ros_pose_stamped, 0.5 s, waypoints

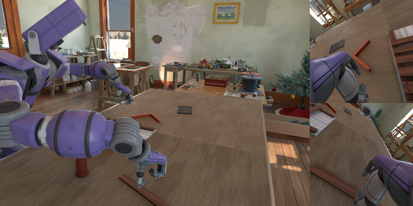R 578 -440 813, 0 1 -100, 76 65 0, 23, tips 16 20 107, 17 73 108, 7 44 74, -10 40 66. L 464 255 842, -12 -3 -99, -99 3 12, 15, tips 17 -26 107, 17 -68 108, 6 -44 74, -10 -40 66. Base. Camera 531 -1000 1237, 9 95 -29, 100 -9 2
right_pose: {position: {x: 0.5781, y: -0.4403, z: 0.8127}, orientation: {x: -0.420, y: -0.907, z: -0.004, w: 0.004}}
right_gripper: {position: 0.0228}
right_thumb: {thumb_x: 0.0165, thumb_y: 0.0204, thumb_z: 0.1068}
right_index: {index_x: 0.0167, index_y: 0.0728, index_z: 0.1076}
right_middle: {middle_x: 0.0066, middle_y: 0.0436, middle_z: 0.0737}
right_ring: {ring_x: -0.0099, ring_y: 0.0399, ring_z: 0.0656}
left_pose: {position: {x: 0.4643, y: 0.2549, z: 0.8424}, orientation: {x: 0.695, y: -0.716, z: -0.032, w: 0.051}}
left_gripper: {position: 0.0149}
left_thumb: {thumb_x: 0.0171, thumb_y: -0.0258, thumb_z: 0.1066}
left_index: {index_x: 0.0175, index_y: -0.0678, index_z: 0.1079}
left_middle: {middle_x: 0.0064, middle_y: -0.0436, middle_z: 0.0739}
left_ring: {ring_x: -0.0103, ring_y: -0.0398, ring_z: 0.0657}
base: {forward: 0.0000, left: 0.0000, turn_left: 0.000}

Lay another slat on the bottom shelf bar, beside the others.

right_pose: {position: {x: 0.5742, y: -0.4462, z: 0.7556}, orientation: {x: -0.422, y: -0.906, z: 0.000, w: 0.003}}
right_gripper: {position: 0.0234}
right_thumb: {thumb_x: 0.0164, thumb_y: 0.0204, thumb_z: 0.1068}
right_index: {index_x: 0.0165, index_y: 0.0734, index_z: 0.1077}
right_middle: {middle_x: 0.0066, middle_y: 0.0436, middle_z: 0.0738}
right_ring: {ring_x: -0.0099, ring_y: 0.0399, ring_z: 0.0657}
left_pose: {position: {x: 0.4641, y: 0.2548, z: 0.8421}, orientation: {x: 0.695, y: -0.716, z: -0.032, w: 0.051}}
left_gripper: {position: 0.0158}
left_thumb: {thumb_x: 0.0170, thumb_y: -0.0256, thumb_z: 0.1068}
left_middle: {middle_x: 0.0065, middle_y: -0.0437, middle_z: 0.0731}
left_ring: {ring_x: -0.0103, ring_y: -0.0397, ring_z: 0.0658}
